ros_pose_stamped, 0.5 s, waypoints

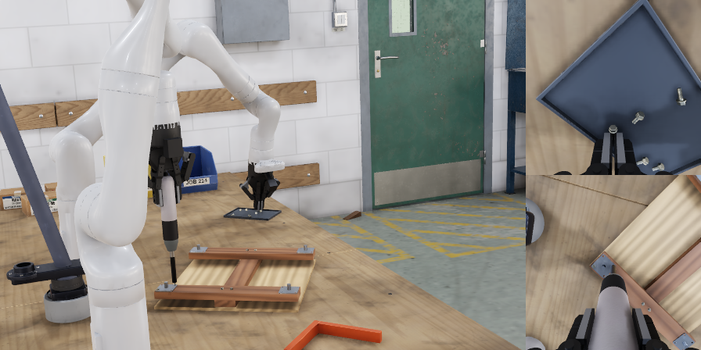R 215 -36 238, 0 0 -100, 97 26 0, 32. L 610 563 30, -1 26 -97, -100 -8 -1, 2. Camera -75 -1509 584, 31 93 -21, 94 -33 -5
right_pose: {position: {x: 0.2147, y: -0.0365, z: 0.2376}, orientation: {x: -0.608, y: -0.794, z: -0.001, w: 0.001}}
right_gripper: {position: 0.0317}
left_pose: {position: {x: 0.6097, y: 0.5630, z: 0.0305}, orientation: {x: -0.727, y: 0.674, z: 0.094, w: 0.091}}
left_gripper: {position: 0.0016}

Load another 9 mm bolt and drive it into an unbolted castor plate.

right_pose: {position: {x: 0.2138, y: -0.0374, z: 0.2318}, orientation: {x: -0.609, y: -0.793, z: -0.005, w: 0.004}}
right_gripper: {position: 0.0000}
left_pose: {position: {x: 0.6089, y: 0.5626, z: 0.0332}, orientation: {x: -0.729, y: 0.673, z: 0.093, w: 0.088}}
left_gripper: {position: 0.0100}
